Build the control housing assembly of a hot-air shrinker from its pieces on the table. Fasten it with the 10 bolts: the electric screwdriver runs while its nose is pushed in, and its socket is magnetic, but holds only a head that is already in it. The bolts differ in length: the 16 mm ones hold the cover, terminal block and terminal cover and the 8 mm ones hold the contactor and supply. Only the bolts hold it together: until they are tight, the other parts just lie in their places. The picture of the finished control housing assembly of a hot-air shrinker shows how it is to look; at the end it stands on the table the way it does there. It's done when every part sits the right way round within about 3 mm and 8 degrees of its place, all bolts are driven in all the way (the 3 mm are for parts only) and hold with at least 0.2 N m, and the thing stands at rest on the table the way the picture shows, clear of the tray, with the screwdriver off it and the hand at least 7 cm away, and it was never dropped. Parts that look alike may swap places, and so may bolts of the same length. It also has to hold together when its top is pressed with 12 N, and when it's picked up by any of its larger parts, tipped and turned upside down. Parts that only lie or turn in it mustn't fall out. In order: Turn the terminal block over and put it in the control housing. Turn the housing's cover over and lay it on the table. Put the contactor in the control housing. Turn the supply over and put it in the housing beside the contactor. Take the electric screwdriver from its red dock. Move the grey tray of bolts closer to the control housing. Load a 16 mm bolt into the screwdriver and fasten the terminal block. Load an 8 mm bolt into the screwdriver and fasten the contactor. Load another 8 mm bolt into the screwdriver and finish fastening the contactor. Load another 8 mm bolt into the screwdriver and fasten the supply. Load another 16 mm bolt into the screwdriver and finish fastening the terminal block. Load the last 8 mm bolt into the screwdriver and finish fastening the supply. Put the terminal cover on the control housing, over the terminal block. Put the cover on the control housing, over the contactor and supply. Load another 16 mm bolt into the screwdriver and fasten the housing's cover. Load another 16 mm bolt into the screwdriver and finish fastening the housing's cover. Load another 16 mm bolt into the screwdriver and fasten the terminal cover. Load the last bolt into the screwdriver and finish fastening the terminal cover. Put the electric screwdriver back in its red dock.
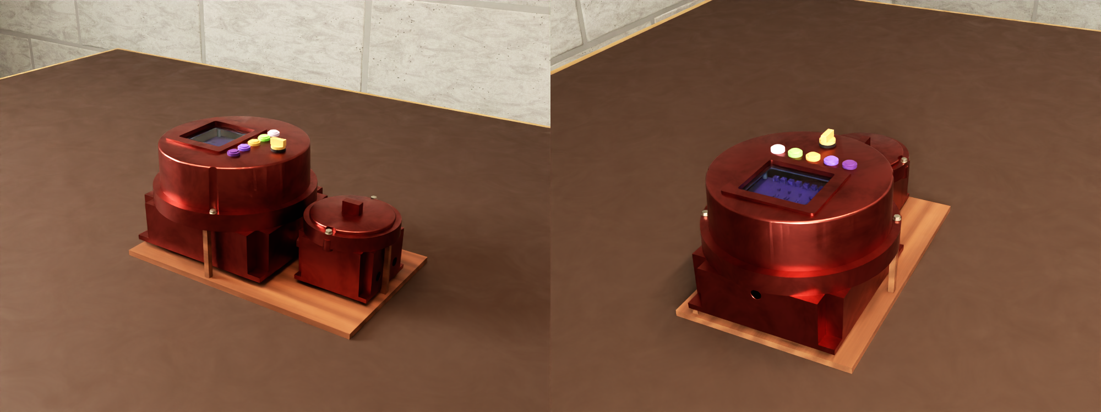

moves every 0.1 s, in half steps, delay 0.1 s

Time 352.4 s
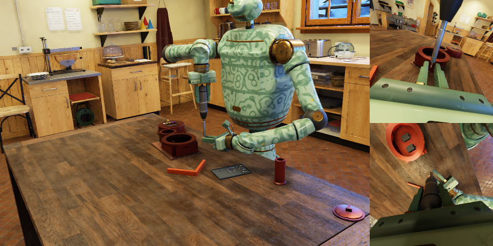C517 R514589603500600499597500523036e481541668 L514632603426511567567499574007e624606570

R502490501 L504500498
R500478500 L513504490
R491470511 L521508483494508498500
R475474536 L521510479483524489500
R457486560 L517512478472538481500
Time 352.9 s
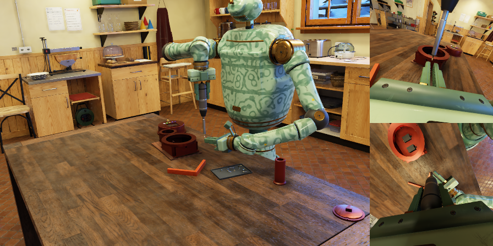C517 R513585605500600499597500523036e479538671 L517633600430514570570501571008e623603565

R442500576e456512577 L515512477463546476500
R437508583 L518514473458550476500
R438512581 L519514472457550480500
R441510581 L520514467455550483500
R442510582 L520516467453550486500
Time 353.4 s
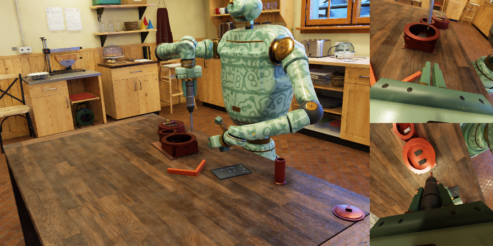C517 R497586625500600499597500523036e468541694 L521637593469552580594504534008e607590550

R440508582 L516516467453548489500
R436508584e490522596 L514516465452550494500
R433508585 L512518464453550499500
R436506584 L511520463452550504500
R437506585 L508518463453550509500
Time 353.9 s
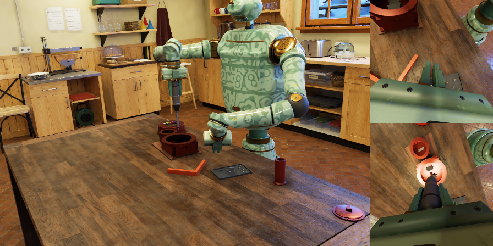C517 R482589645500600499597500523036e466545715 L525641584502580559600504493008e595584548

R440508585 L506518462455550513500
R446518577 L505518461455550516500
R461536558 L502518461457548520500
R478554536 L501518466461544521500
R492560514 L501520473469536517500
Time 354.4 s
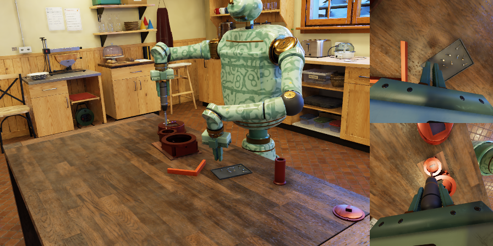C517 R467596666500600499597500523036e470551738 L526647573506599514583503444008e592583547

R500552503 L501520483480524510500
R503534500 L500520490489512504500
R503520500 L501516498
R502512501 L502508501499500502500
R503508502
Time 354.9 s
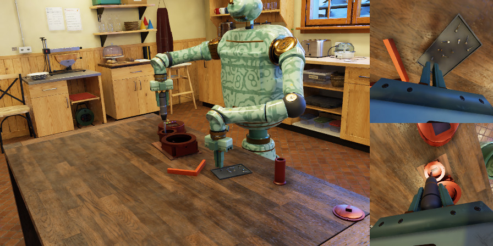C517 R466607666500600499597500523036e471556739 L526652570501600501573500431008e594585548

hold
hold
R500496500
hold
hold
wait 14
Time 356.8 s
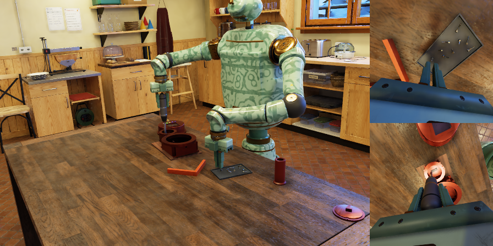C517 R466608667500600499597500523036e472557739 L526652570500600501573500432008e594585548

hold
hold
hold
hold
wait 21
R502498501
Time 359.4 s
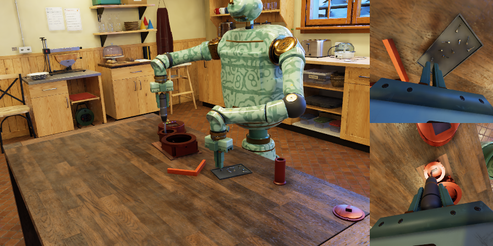C517 R466608667500600499597500523036e472557739 L526652570500600501573500432008e594585548

R502500501
R500502500
R500502500
R502502501
hold
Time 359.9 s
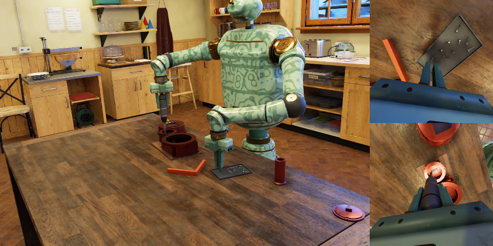C517 R466609667500600499597500523036e472557739 L526652570500600501573500432008e594585548

R502500501
R503500500
R503500500
R502500501
R502502501
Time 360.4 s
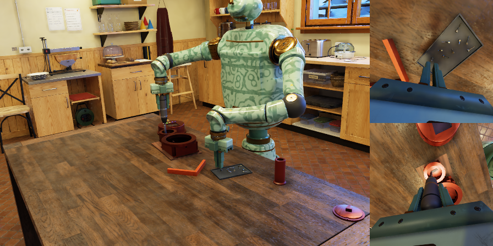C517 R466610667500600499597500523036e472558739 L526652570500600501573500432008e594585548

R500502500
R500504500
R502504501
R502502501
hold
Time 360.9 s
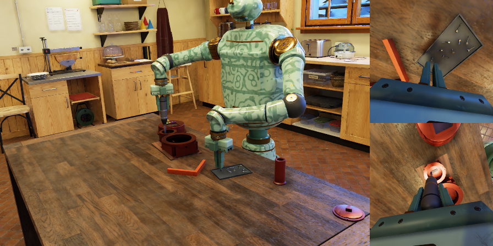C517 R466612667500600499597500523036e472559739 L526652570500600501573500432008e594585548

hold
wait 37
R502502501 L501504498
R502506501 L501510498
R500508500 L499516502
L498518503
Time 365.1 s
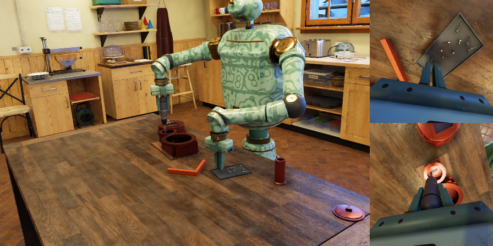C517 R466612667500600499597500523036e472559739 L526654570500600501573500432008e594586549

R500506500 L499516504500502500500
L502510501
R502504501 L500506500
R503504502 L500506500
L500506500
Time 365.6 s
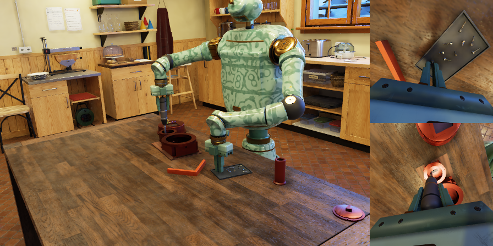C517 R466612667500600499597500523036e472559739 L526657570500600501572500431008e593587550

L500506500
R500504503 L500504500
R499504502
hold
hold
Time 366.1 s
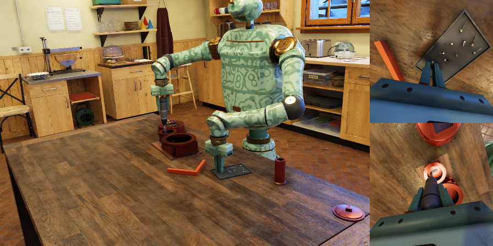C517 R466613667500600499597500523036e472559740 L526658570500600500572500431008e593587550

R503504500
hold
hold
hold
hold
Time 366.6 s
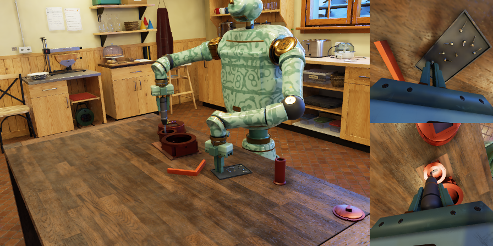C517 R466613667500600499597501523036e472559740 L526658570500600500572500431008e593587550

hold
hold
R500504500
R500506500 L500500500
R500506500
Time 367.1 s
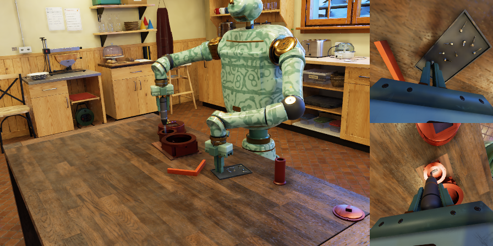C517 R466613667500600499597500523036e472559739 L526658570500600500572500431008e593587550

hold
R500504503
hold
hold
hold
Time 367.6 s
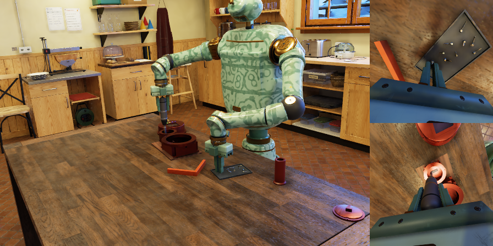C517 R466613667500600499597500523036e472559740 L526658570500600501572500431008e593587550

hold
hold
hold
hold
R502504501
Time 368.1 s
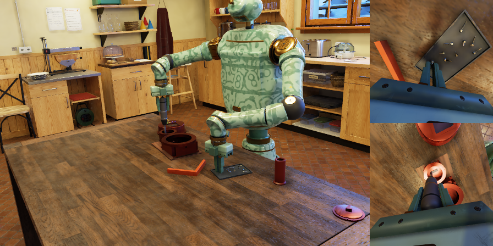C517 R466613667500600499597500523036e472559740 L526658570500600501572500431008e593587550

hold
L500498500
R500504500
hold
hold
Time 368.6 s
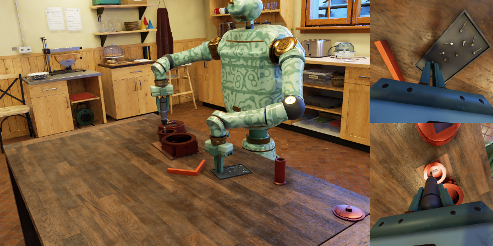C517 R466613667500600499597500523036e472559739 L526657570500600501572500431008e593587550

R502504501
hold
hold
hold
hold
